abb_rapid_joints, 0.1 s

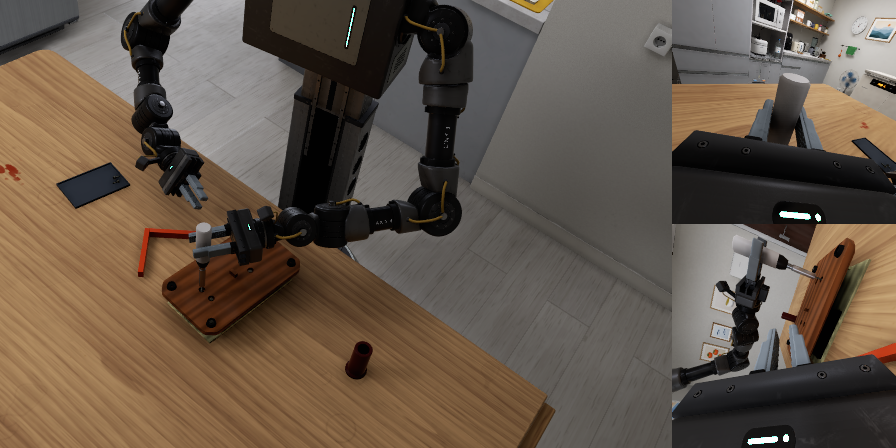R joints 0 38 -43 102 -9 19 81, 416 -102 135, 52 86 -2, 45 -29 -84, 16. L joints 26 24 -58 96 6 -8 34, 588 4 219, 71 -71 -5, -71 -71 0, 30. Torso joints 834. Base. Camera 1307 457 1250, -66 -17 -73, -42 89 17
T_ROB_R: MoveAbsJ [0.0,37.9,-43.5,102.2,-8.6,18.7,81.2], vmax, fine, tool0;
T_ROB_R: g_MoveTo 15.9;
T_ROB_L: MoveAbsJ [26.0,23.8,-58.1,96.2,6.1,-8.2,33.8], vmax, fine, tool0;
T_ROB_L: g_MoveTo 30.4;
Set_torso [834.0];
Set_base [0.0,0.0,0.0];

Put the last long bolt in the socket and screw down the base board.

T_ROB_L: MoveAbsJ [25.7,23.8,-58.1,96.0,6.3,-8.0,33.6], vmax, fine, tool0;
T_ROB_L: g_MoveTo 0.0;
